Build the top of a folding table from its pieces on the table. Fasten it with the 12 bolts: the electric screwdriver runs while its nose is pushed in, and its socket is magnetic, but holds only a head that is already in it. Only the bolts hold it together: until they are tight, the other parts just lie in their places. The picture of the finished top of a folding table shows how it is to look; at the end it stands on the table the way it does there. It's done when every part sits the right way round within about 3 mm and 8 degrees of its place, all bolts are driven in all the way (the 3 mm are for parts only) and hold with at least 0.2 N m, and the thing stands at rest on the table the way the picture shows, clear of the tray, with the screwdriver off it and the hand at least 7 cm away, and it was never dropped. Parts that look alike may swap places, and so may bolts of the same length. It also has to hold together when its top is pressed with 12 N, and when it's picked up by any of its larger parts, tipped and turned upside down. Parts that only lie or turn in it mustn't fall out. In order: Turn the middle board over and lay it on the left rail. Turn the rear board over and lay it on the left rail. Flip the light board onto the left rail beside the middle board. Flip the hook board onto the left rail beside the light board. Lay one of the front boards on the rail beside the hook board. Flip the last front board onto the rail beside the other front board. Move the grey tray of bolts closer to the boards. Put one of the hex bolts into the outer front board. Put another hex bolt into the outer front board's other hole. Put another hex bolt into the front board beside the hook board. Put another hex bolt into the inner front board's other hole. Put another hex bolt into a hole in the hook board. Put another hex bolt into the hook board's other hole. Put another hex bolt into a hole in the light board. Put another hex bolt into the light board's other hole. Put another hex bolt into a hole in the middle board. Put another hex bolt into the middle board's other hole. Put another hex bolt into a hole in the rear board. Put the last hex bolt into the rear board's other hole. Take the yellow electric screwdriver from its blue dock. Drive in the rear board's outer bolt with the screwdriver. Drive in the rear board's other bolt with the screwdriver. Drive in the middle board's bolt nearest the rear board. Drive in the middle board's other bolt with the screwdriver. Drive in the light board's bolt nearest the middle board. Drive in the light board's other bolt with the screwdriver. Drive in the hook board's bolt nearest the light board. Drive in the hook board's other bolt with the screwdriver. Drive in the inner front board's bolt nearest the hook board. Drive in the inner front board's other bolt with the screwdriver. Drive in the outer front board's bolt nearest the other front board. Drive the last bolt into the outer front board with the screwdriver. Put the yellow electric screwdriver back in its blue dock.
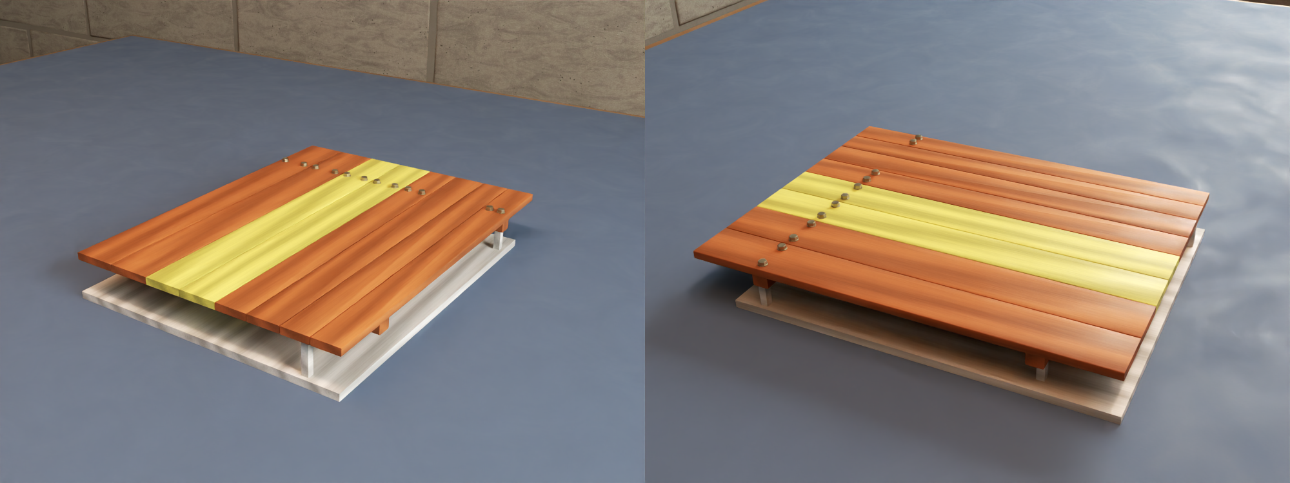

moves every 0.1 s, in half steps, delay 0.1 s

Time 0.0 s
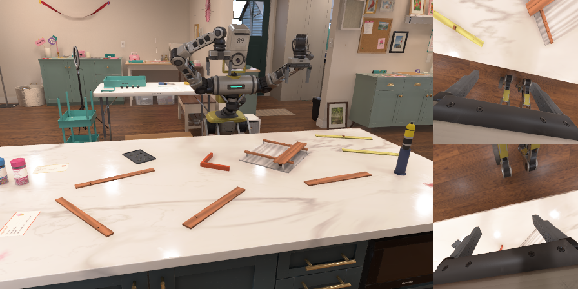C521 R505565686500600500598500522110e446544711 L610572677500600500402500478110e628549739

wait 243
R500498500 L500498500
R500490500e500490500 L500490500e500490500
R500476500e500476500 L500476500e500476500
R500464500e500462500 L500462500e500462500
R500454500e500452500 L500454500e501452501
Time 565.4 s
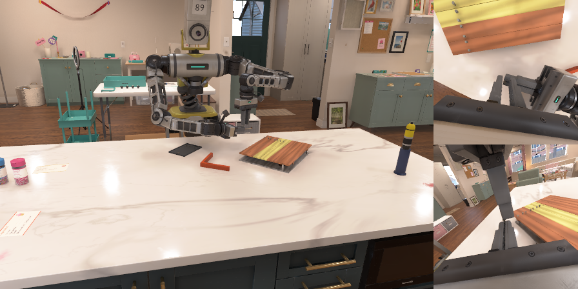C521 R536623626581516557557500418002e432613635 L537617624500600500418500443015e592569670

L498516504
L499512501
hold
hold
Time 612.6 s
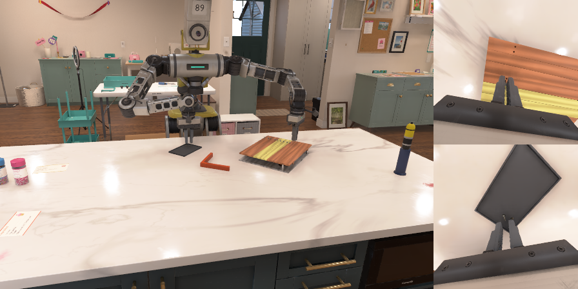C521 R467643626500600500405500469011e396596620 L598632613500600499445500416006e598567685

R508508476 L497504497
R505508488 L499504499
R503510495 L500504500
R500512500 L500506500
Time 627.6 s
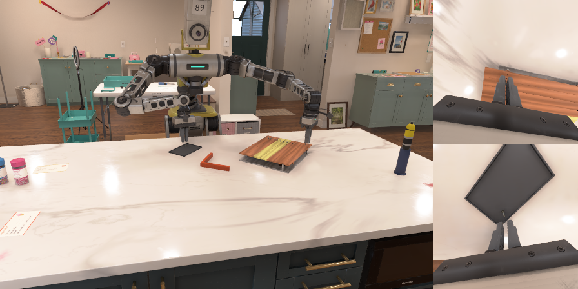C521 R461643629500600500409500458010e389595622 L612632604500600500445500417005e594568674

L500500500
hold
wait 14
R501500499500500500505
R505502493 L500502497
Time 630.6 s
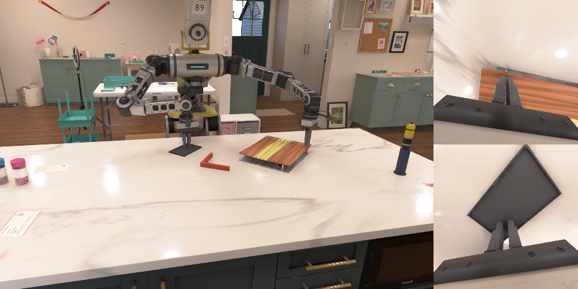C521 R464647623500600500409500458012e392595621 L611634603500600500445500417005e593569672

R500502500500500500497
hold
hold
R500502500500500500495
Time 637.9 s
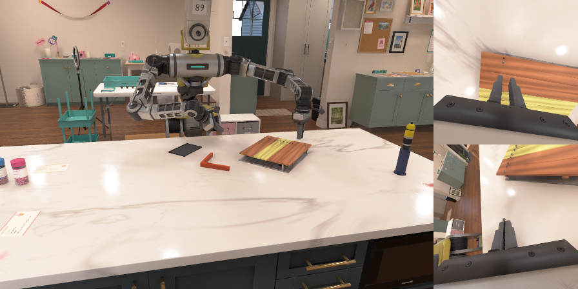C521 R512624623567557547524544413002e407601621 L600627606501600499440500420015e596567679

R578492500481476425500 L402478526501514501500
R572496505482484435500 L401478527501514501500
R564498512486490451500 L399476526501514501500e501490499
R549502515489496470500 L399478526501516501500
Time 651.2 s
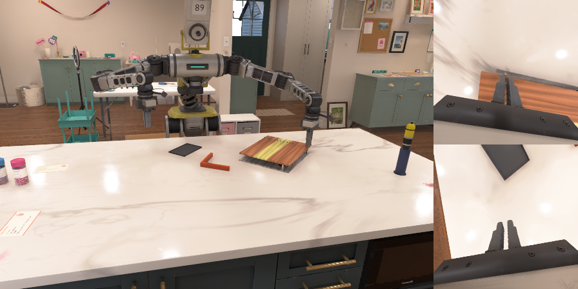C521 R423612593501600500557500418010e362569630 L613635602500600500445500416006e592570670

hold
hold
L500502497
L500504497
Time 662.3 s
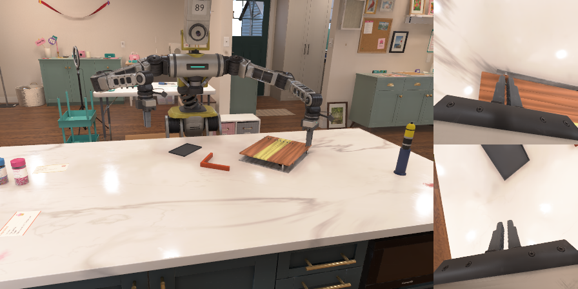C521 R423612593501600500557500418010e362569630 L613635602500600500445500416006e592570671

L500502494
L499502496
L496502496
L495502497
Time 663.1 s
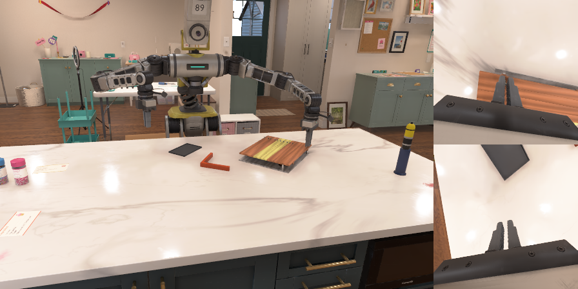C521 R423612593501600500557500418010e362569630 L612635601501600500445500416006e592570670

L501504504
L501502504
L504502504
hold
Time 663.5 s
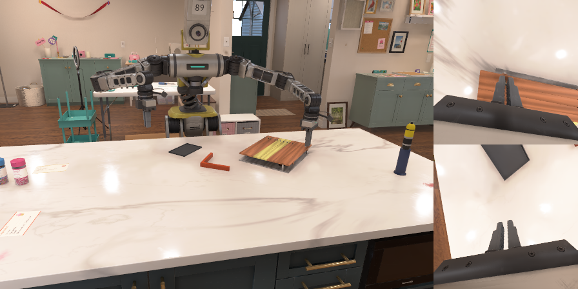C521 R423612593501600500557500418010e362569630 L612635602500600500445500416006e592570671

L503504503
L503504503
L504502502
L504502499
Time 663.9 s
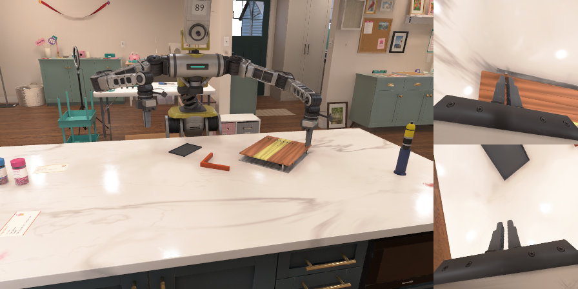C521 R423612593501600500557500418010e362569630 L612635603500600500445500416006e593570671

hold
L502504496
L502502496
L502502496
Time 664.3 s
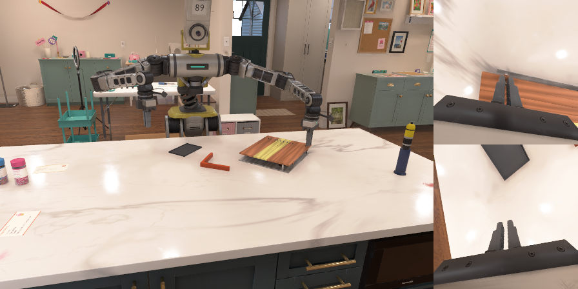C521 R423612593501600500557500418010e362569630 L613635602500600500445500416006e592570671

L500502494
L500502494
hold
L499502496
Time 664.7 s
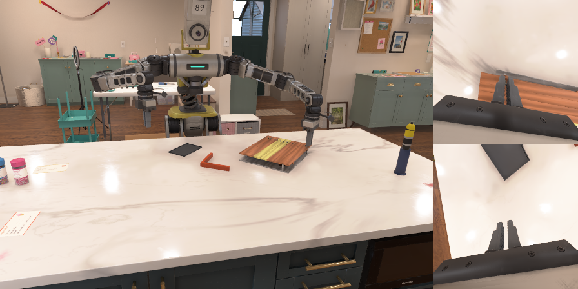C521 R423612593501600500557500418010e362569630 L613635602500600500445500416006e592570670

L497502497
L495502497
hold
L496502498
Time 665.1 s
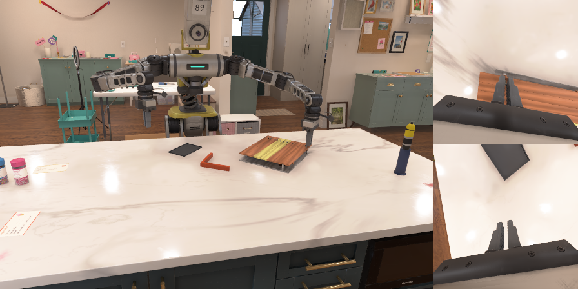C521 R423612593501600500557500418010e362569630 L612635601501600500445500416006e592570670

L496502501
L497502503
L500502503
L501502504
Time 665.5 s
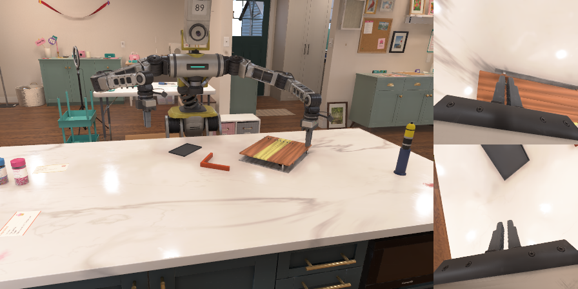C521 R423612593501600500557500418010e362569630 L612635602500600500445500416006e592570670

L503502506
L504502504
L504502502
L504504499
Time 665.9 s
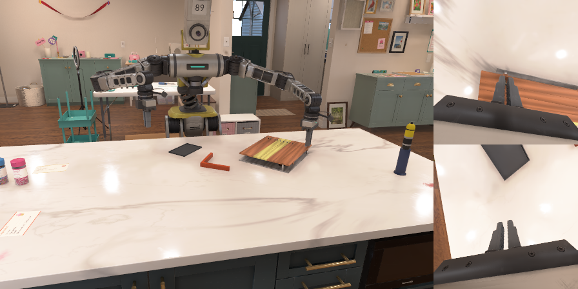C521 R423612593501600500557500418010e362569630 L612635602500600500445500416006e592570671

L502502496
hold
L499502496500504500500
L500502497
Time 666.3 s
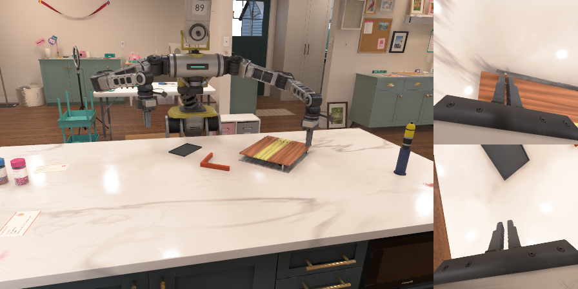C521 R423612593501600500557500418010e362569630 L613635602500600500445500417006e592570670

L501502499499498501500
L500502500499492501500
L499502499
L499502499500502500500
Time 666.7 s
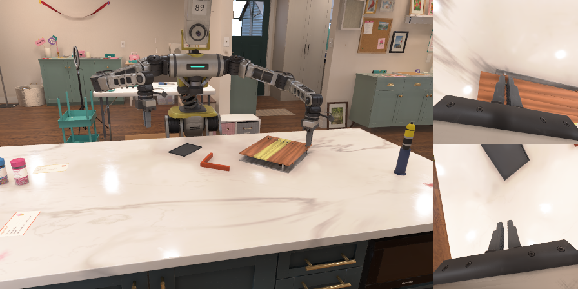C521 R423612593501600500557500418010e362569630 L613635602500600500447500416006e592570670

L500502500500508500500
L499502501
L497502500500500500500
L500502500500494500500
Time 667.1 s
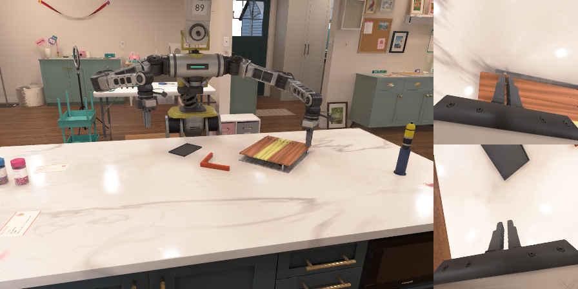C521 R423612593501600500557500418010e362569630 L612635602500600500444500417006e592570670

L501504501500494500500
L501502501500498500500
L500502500500504500500
L501502501501508499500
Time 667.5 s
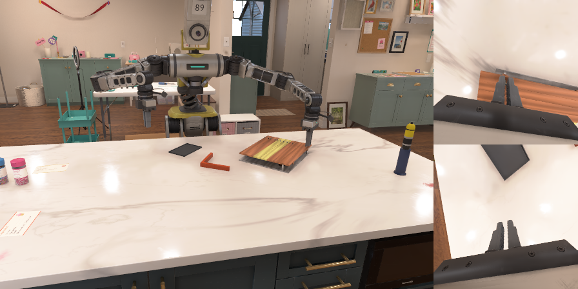C521 R423612593501600500557500418010e362569630 L612635602500600500446499416006e592570671

L503504503501502499500
L501502501500496500500
L503502500500492500500
L503502500500496500500
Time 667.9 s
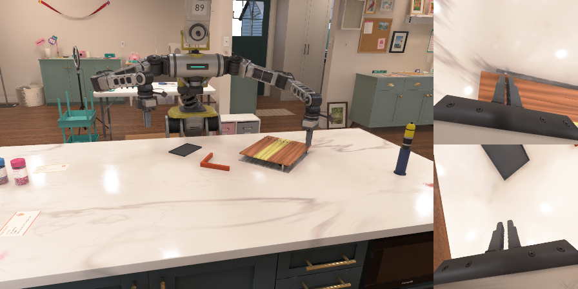C521 R423612593501600500557500418010e362569630 L612635602500600500445500416006e592570671

L503504497500504500500
L501502499500508500500
L500502497
L500502497499496499500
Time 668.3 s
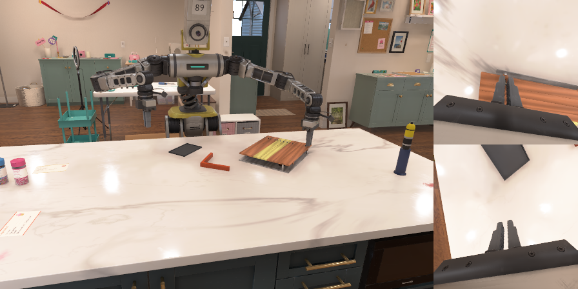C521 R423612593501600500557500418010e362569630 L613635602500600500444500417006e592570670

L499502496499492499500
L497502497500496500500
L496502498500502500500
L497502500500508500500
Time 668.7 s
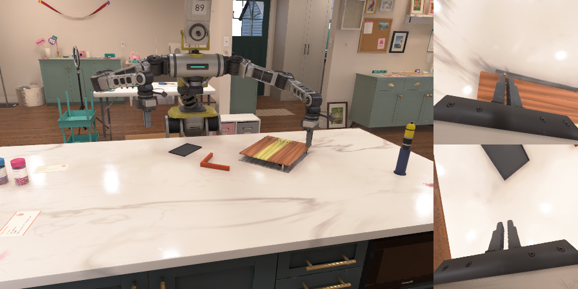C521 R423612593501600500557500418010e362569630 L613635602500600500446500416006e592570670

L499502501
L500502503500498500500
L498502504500492500500
L501504504
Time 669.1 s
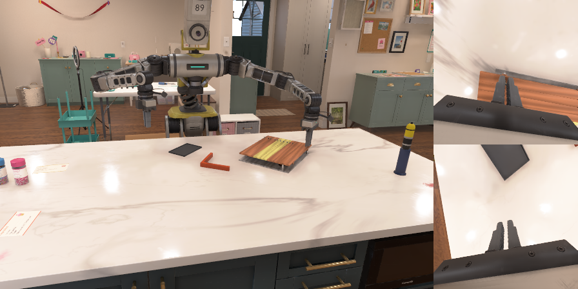C521 R423612593501600500557500418010e362569630 L612635602500600500445500416006e592570671

L503502503501500501500
L503502503501506501500
L501502499500508500500
L503502500499502499500
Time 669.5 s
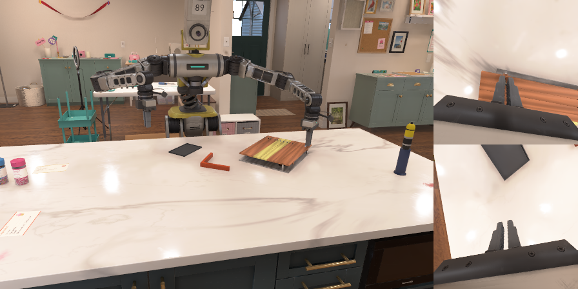C521 R423612593501600500557500418010e362569630 L612635602500600500444500417006e592570671

L504502499500494500500
L503502497500492500500
L500504497500498500500
L500502497500506500500
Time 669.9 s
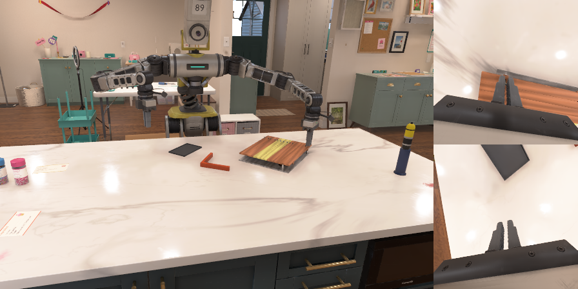C521 R423612593501600500557500418010e362569630 L613635602500600500447500415006e592570671

L500502494500508500500
L499502496500502500500
L497502497499496499500
L499502499499492499500
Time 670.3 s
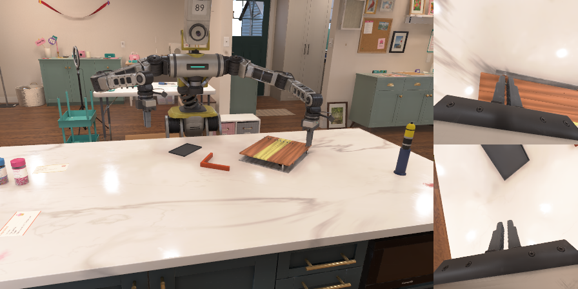C521 R423612593501600500557500418010e362569630 L613635602500600500445500417006e592570670

L499502499500496500500
L499502499500504500500
L499502499500508500500
L497502500
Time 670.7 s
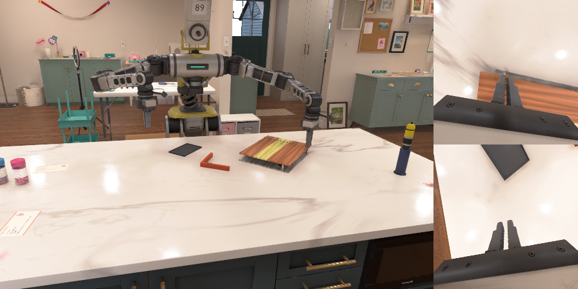C521 R423612593501600500557500418010e362569630 L612635601500600500445500417006e592570670

L496502501500498500500
L499504501500492500500
L500502503
L500502503501502501500
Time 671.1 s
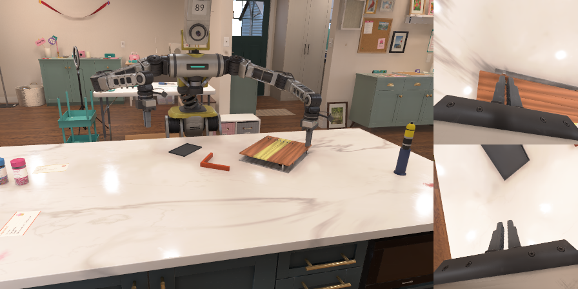C521 R423612593501600500557500418010e362569630 L612635602500600500447500415006e592570670

L501502504500508500500
L501504504500506500500
L501502501500500500500
L501502501500494500500
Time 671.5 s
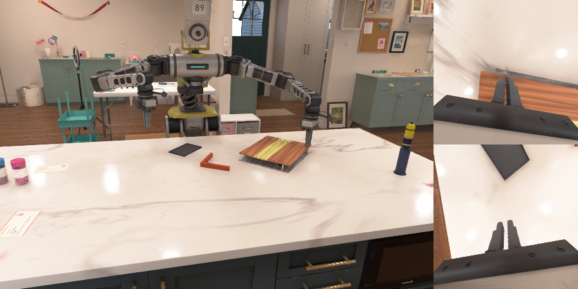C521 R423612593501600500557500418010e362569630 L612635602500600500444500417006e593570671

L501502501500492500500
L501504501500498500500
L503502500500506500500
L503502500500508500500
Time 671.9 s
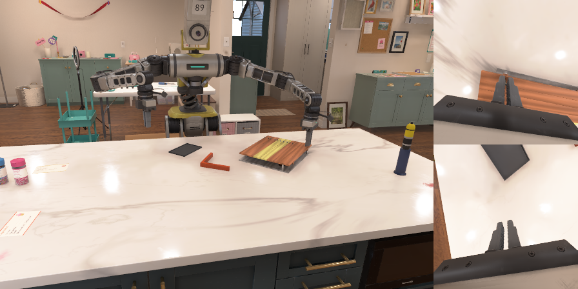C521 R423612593501600500557500418010e362569630 L612635602500600499446500416006e593570671

L501502499500502500500
L503504497500496500500
L503502497500492500500
L500502497500496500500
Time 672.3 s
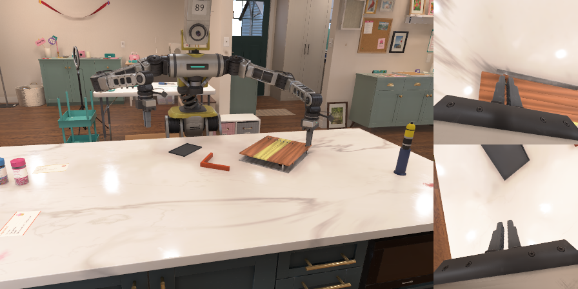C521 R423612593501600500557500418010e362569630 L613635602500600500446500416006e592570671

L500502494500504500500
L499502496500508500500
L497502497
L497502497500498500500
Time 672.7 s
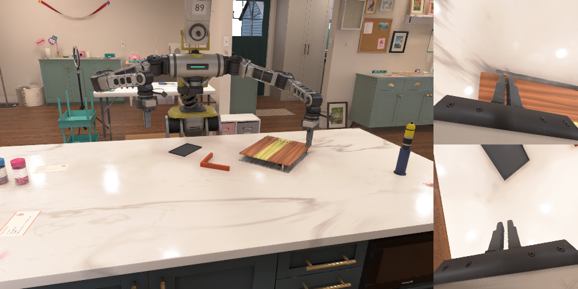C521 R423612593501600500557500418010e362569630 L613635602500600500444500417006e592570670

L497502500500492500500
L499502501
L500502503500502500500
L501502501500508500500
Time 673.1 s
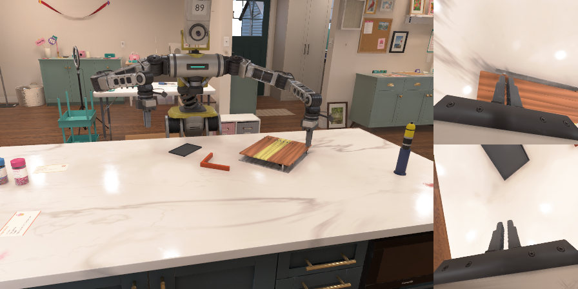C521 R423612593501600500557500418010e362569630 L612635602500600500446500416006e592570670

hold
L503504500500498500500
L501502501500492500500
L501502501
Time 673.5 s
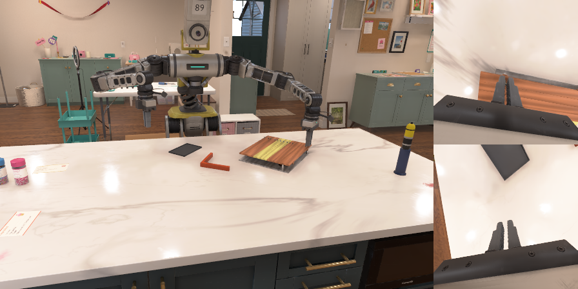C521 R423612593501600500557500418010e362569630 L612635602500600500445500416006e592570671

L503502500500500500500
L501502499500506500500
L500504500500506500500
L500502500500502500500
